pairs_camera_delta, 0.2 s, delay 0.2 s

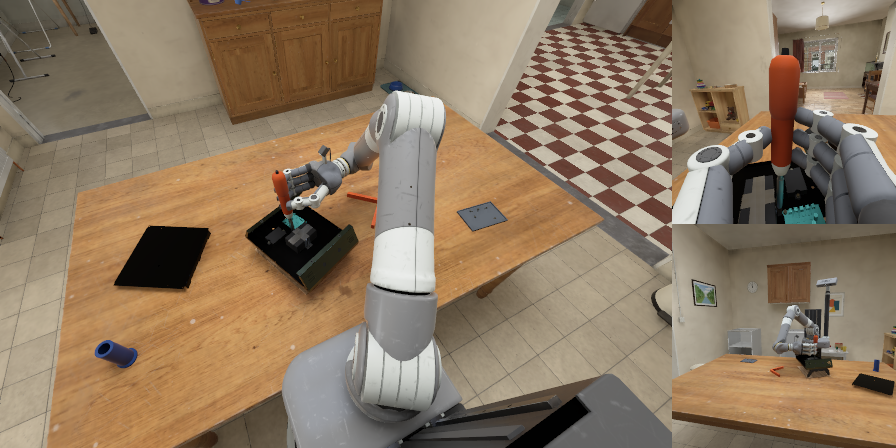R -132 -68 764, -76 52 -39, -65 -52 55, 23, tips 0 -26 175, 30 20 177, 0 20 178, -30 20 178. Base. Camera 776, 0 -62 -79

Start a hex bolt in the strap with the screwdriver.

position x=+6 y=+3 z=-3 rotation rx=+2.3 ry=-2.0 rz=+1.6 grip=-15 thumb thumb_x=+0 thumb_y=+23 thumb_z=-9 index index_x=+0 index_y=-10 index_z=-3 middle middle_x=+0 middle_y=-14 middle_z=-5 ring ring_x=+0 ring_y=-13 ring_z=-5 | base forward=+0 left=+0 turn_left=+0.0
